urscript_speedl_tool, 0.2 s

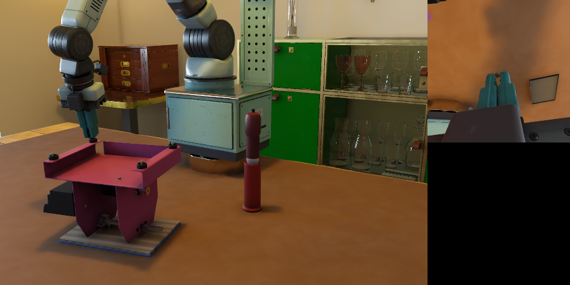R -309 245 1041, 5 97 24, -98 0 20, 6. Camera 417, 0 26 97, 100 2 0

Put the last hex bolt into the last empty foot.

speedl(in_tool([0.141, -0.102, -0.144, 0.00, 0.67, 0.12]), a=5)
rq_move(255)
